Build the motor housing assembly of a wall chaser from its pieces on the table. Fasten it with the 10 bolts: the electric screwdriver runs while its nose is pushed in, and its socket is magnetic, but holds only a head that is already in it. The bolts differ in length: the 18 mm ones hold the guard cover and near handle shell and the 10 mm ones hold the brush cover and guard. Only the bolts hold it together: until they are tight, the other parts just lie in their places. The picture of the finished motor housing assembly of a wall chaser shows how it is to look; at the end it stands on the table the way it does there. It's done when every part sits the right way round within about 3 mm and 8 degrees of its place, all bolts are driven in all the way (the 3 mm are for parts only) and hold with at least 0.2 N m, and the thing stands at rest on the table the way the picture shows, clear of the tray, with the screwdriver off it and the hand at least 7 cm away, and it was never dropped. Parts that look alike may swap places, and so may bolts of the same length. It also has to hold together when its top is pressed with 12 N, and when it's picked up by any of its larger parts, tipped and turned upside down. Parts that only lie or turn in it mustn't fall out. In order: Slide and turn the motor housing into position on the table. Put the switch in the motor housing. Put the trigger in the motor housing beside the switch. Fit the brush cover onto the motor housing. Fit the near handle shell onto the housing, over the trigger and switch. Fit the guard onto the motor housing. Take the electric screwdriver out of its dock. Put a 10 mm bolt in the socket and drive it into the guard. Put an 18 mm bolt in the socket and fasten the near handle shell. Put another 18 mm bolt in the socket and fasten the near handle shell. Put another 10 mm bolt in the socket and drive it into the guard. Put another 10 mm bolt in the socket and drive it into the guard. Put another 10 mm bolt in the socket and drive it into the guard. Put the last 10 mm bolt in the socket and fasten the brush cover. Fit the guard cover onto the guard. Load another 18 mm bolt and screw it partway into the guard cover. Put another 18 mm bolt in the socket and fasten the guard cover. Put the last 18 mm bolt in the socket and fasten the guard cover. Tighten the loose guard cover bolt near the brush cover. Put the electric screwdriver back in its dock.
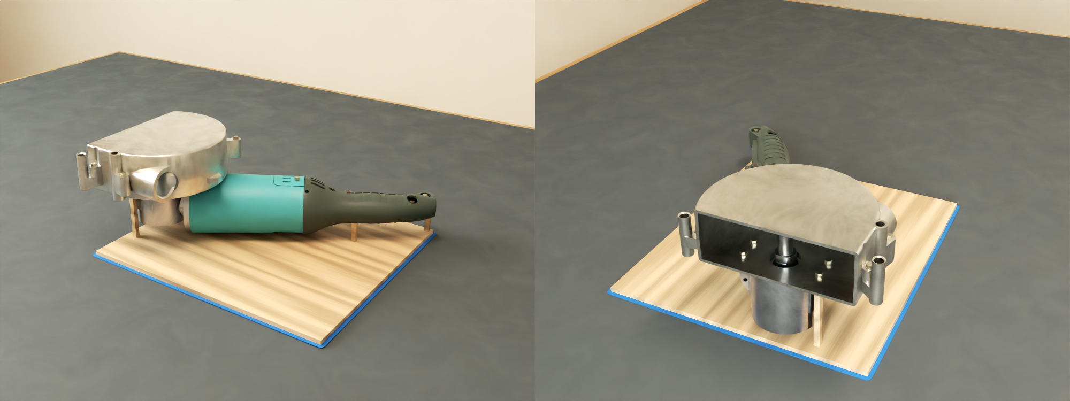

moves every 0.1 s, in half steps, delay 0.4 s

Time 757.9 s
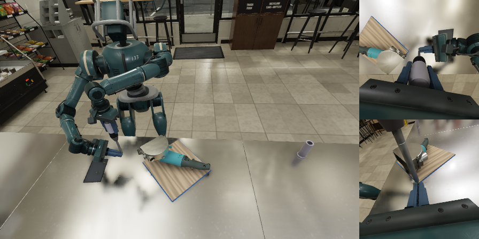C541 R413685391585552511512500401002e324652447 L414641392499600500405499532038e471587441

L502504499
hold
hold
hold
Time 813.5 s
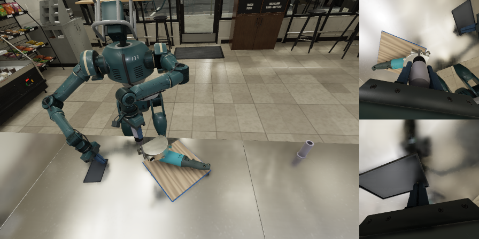C541 R376713400542591495511500599002e305642456 L443647390500600500427500568038e496598443

L500500500
hold
hold
hold
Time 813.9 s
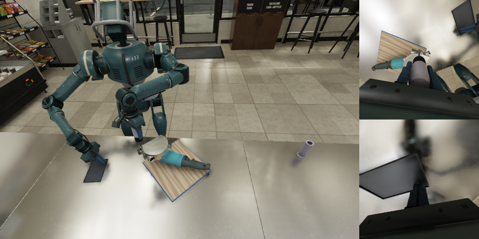C541 R376713400542591495511500599002e305642456 L443647390500600500427500568038e496598443

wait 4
L500502500
R500498500 L500504500
R500494500 L500508500
R502484499500498500500 L500510500
R502472499497494499500 L502510499
R504462498495484498500
R505458497491470495500 L502508499
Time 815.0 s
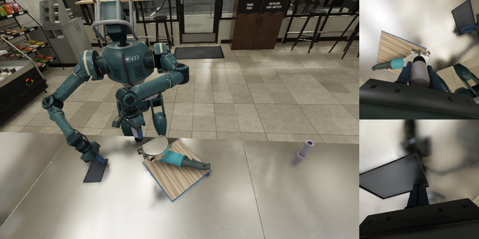C541 R376713400542591495511500599002e305642456 L443647390500600500427500568038e496598443

R510458498485456491500
R513460499479444488500
R514466498476438487500
R516472497473436484500
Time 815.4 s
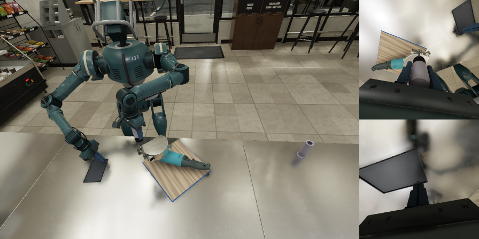C541 R376708400542591496505502600002e303640455 L443648390499600500427499568038e496599443

R521474497470434483500
R523478498468438482500
R526476495465438481500
R526480495462440480500
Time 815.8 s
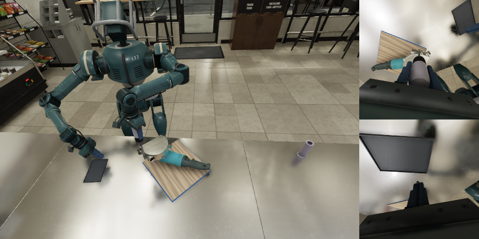C541 R379699400550587501469516594002e303639455 L443648390499600500427499568038e496599443

R528482494461442478500
R530484493459444477500
R531484490457446478500
R533486489454446477500
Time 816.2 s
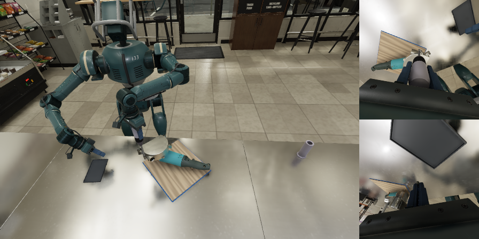C541 R383694399559581507435542564002e305640453 L443648390499600500427499568038e496599443

R533488491452448478500
R533490491452450476500
R533490491449454475500
R533492491446454474500
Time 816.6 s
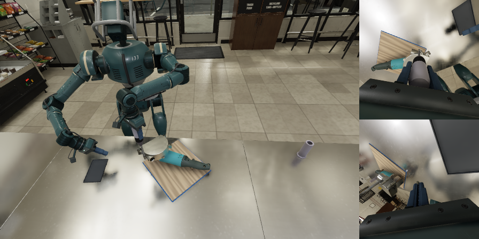C541 R389690398568573511426565518002e308643452 L443648390499600500427499568038e496599443

R533492491447458476500
R533494489444460475500
R533494489443462476500
R533494491441462477500
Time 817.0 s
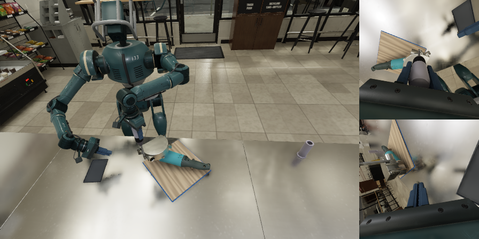C541 R396688396575565513442575468002e313647451 L443648390499600500427499568038e496599443

R533494489439466477500
R533494489438468476500
R531496490441470477500
R527496492444474479500
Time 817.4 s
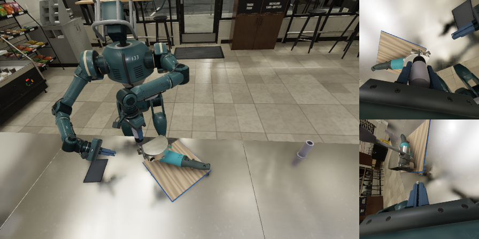C541 R403687394582555513471561426002e318651450 L443648390499600500427499568038e496599443

R523498492452482482500
R515500495466488489500
R509500496481492493500
R505500496492496497500
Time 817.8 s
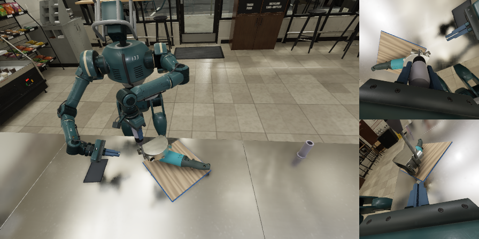C541 R410686392588545511499526403002e323656450 L443648390499600500427499568038e496599443

R502500499
hold
hold
hold
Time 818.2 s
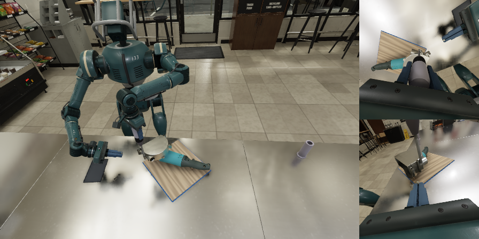C541 R413685391591540510511500401002e327659451 L443648390499600500427499568038e496599443

hold
hold
hold
hold
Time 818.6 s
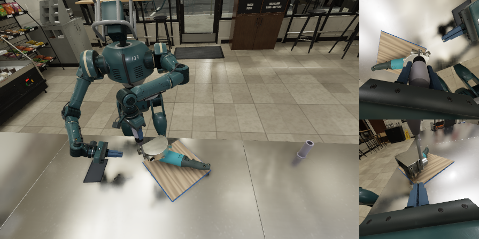C541 R414685391591539510511499401002e327659451 L443648390499600500427499568038e496599443

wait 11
L502508499
L502510499
hold
L502510499
hold
hold
hold
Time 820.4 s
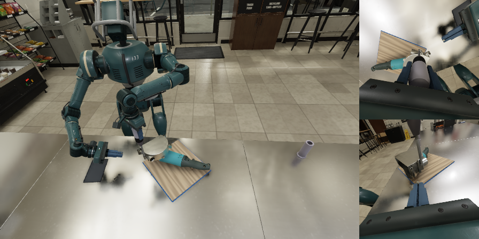C541 R413685391591539510511499401002e327659451 L443648390499600500427499568038e496599443

hold
hold
hold
L502508499
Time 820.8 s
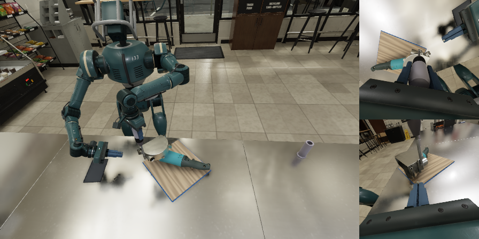C541 R413685391591539510511499401002e327659451 L443649390499600500427499568038e496599443

hold
L502510499
hold
hold
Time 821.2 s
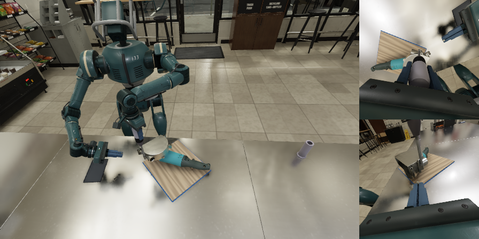C541 R414685391591539510511499401002e327659451 L443649390499600500427499568038e496599443

L503508501
hold
hold
hold
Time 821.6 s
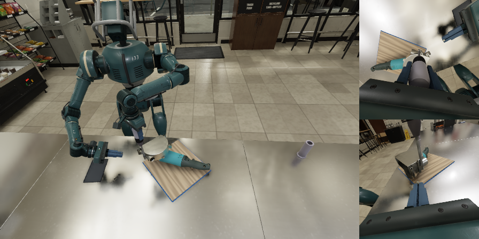C541 R414685391591539510511499401002e327659451 L443649390499600500427499568038e496599443

L502508499
hold
hold
L502508499
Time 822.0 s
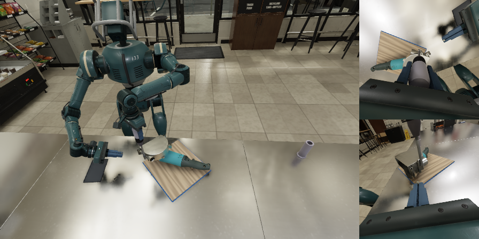C541 R413685391591539510511499401002e327659451 L443649390499600500427499568038e497599443

hold
hold
L502508499
L502510499
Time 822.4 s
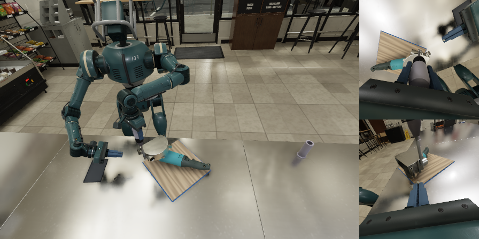C541 R413685391591539510511499401002e327659451 L443649390499600500427499568038e497599443

hold
hold
hold
hold
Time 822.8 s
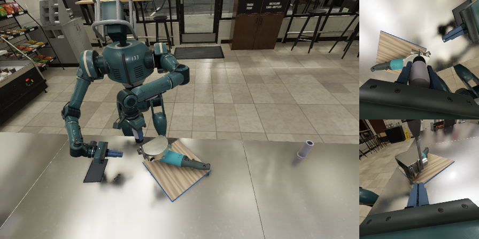C541 R413685391591539510511499401002e327659451 L443649390499600500427499568038e496599443

hold
hold
hold
L500508500
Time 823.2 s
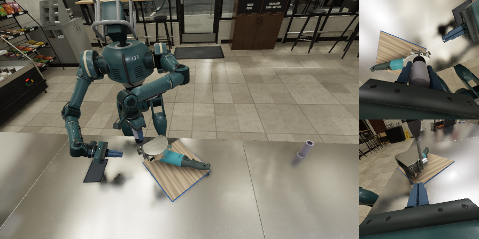C541 R413685391591539510511499401002e327659451 L443649390499600500427499568038e496600443

hold
hold
hold
L502508499
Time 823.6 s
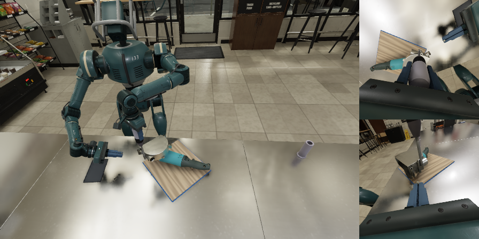C541 R413685391591539510511499401002e327659451 L443649390499600500427499568038e496600443

hold
hold
hold
hold
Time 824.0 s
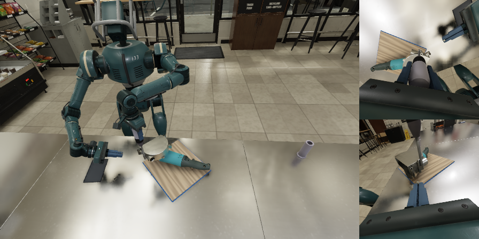C541 R414685391591539510511499401002e327659451 L443650390499600500427500568038e496600443

hold
hold
L502506499
L502502499
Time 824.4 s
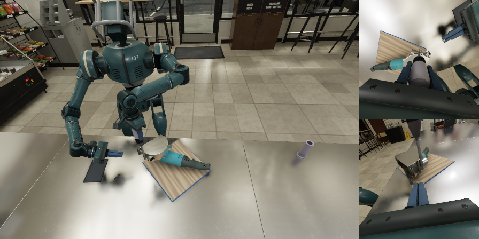C541 R413685391591539510511499401002e327659451 L443650390499600500427499568038e496600443

L502494499
L503482501
L503470501
L503450501
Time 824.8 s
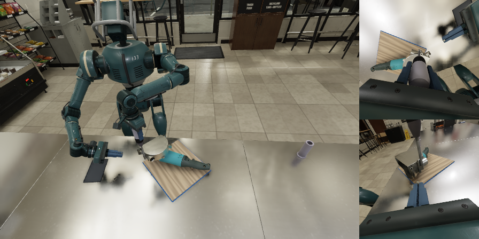C541 R413685391591539510511499401002e327659451 L443649390499600500427499568038e496600443

L499448503
L499458503
L500472500
L500484500
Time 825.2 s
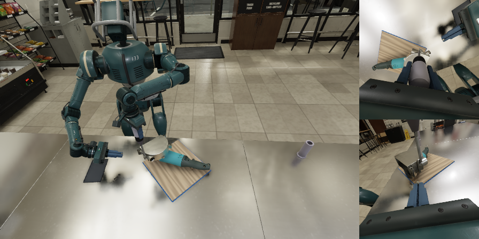C541 R414686391591539510512499401002e327659451 L444645390500600500427499568038e496598443

hold
hold
hold
hold
